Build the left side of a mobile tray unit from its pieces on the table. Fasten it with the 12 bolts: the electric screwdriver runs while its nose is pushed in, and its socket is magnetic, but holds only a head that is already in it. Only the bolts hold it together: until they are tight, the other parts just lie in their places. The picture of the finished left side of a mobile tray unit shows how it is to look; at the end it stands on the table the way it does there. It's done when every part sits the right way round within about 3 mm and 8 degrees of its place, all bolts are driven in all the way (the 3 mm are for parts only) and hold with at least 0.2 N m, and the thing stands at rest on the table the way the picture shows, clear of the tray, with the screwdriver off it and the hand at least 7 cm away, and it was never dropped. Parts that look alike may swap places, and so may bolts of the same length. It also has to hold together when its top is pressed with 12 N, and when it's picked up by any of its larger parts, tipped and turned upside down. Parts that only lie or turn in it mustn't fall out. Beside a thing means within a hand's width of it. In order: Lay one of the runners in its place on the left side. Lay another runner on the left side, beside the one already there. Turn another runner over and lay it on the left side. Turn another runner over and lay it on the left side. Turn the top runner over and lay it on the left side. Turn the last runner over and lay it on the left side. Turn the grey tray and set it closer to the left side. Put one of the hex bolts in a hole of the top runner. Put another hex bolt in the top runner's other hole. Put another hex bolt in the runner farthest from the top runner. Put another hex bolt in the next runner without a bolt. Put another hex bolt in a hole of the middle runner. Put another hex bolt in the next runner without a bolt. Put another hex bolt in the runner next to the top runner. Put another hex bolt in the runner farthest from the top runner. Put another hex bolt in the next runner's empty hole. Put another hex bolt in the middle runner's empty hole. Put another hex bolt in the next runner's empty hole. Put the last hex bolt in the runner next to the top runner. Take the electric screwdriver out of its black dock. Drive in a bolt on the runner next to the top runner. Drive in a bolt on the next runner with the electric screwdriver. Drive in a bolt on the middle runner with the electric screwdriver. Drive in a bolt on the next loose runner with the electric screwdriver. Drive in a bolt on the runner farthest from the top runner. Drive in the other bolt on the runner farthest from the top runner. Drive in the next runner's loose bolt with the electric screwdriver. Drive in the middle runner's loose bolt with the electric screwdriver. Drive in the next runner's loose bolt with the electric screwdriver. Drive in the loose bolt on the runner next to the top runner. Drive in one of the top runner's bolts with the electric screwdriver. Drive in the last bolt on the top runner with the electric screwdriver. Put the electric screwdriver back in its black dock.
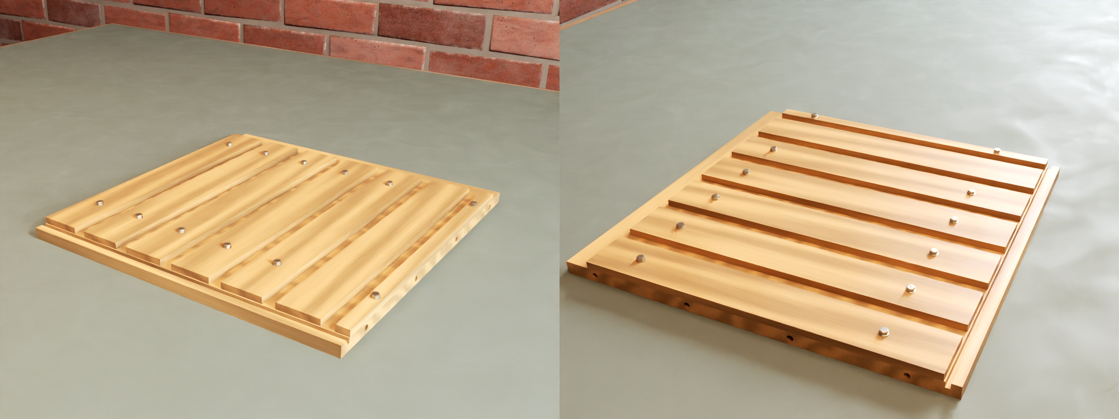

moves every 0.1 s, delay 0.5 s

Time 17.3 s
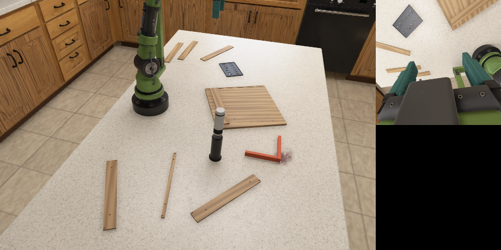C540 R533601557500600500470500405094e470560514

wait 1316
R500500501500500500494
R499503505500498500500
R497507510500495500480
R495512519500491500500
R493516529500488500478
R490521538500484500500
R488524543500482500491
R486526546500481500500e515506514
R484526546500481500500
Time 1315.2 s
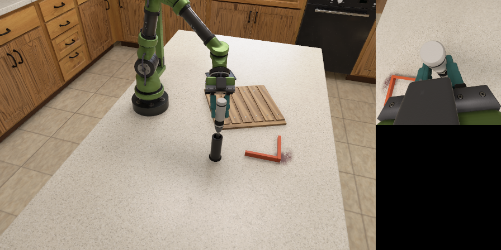C540 R526644423500568426400500500032e474560500

R500501500
hold
hold
hold
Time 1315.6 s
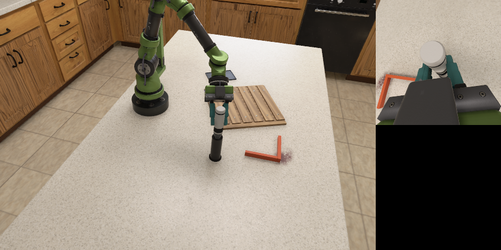C540 R526649423500568427400500500032e477561500

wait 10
R500500500500499500524
hold
hold
hold
hold
hold
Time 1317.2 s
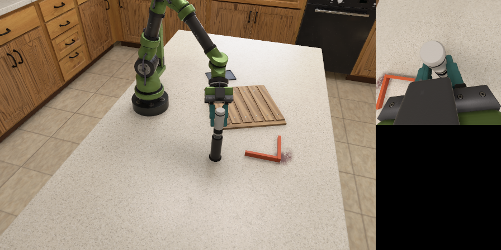C540 R526650423500568426400500500032e477561499

R500500503
R500498507
R500494513
R499491520
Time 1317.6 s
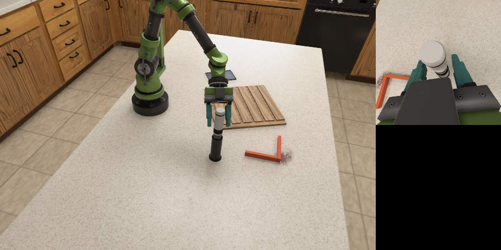C540 R526650423500568426400500499056e477561500

R499490526
R500489527
R501490523
R500494516
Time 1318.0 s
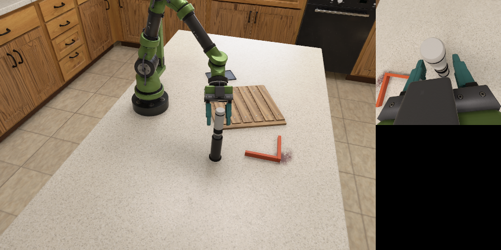C540 R526649426501568426400500499056e475560500

R499497510
hold
hold
hold
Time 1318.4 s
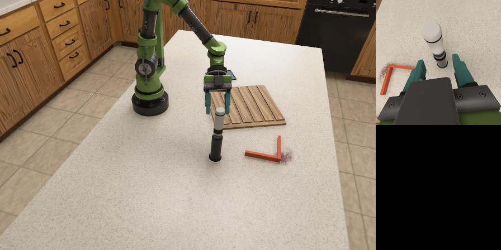C540 R526644436501568426400500499056e468559503

hold
hold
hold
hold
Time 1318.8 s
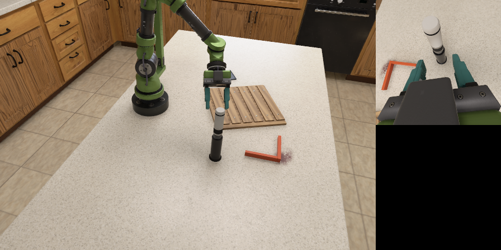C540 R526644439500568426400500499056e467559503

hold
hold
hold
hold
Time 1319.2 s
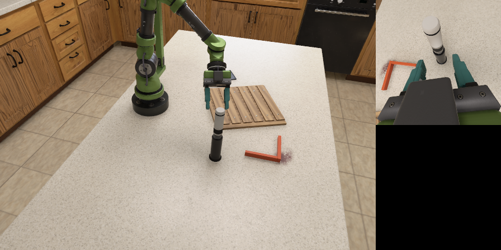C540 R526644439500568426400500499056e467559503

hold
hold
hold
hold
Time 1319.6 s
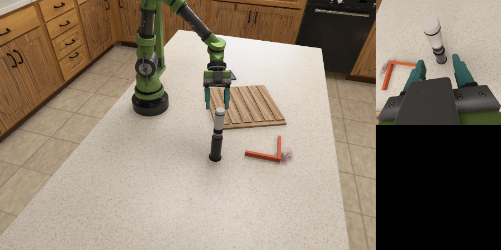C540 R526644439500568426400500499056e467559503

done
